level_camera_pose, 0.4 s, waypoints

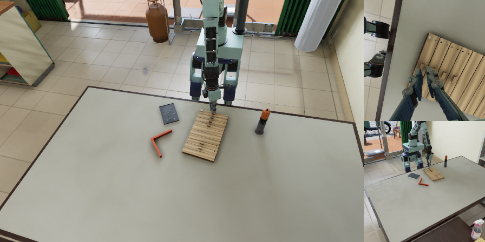R 106 948 791, 6 100 1, 27 0 -96, 11. Base. Camera 1025, -6 80 60, 100 8 0
R527737448506600501527500404011 B500500500

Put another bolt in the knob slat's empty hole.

R497736456483599503486501401011
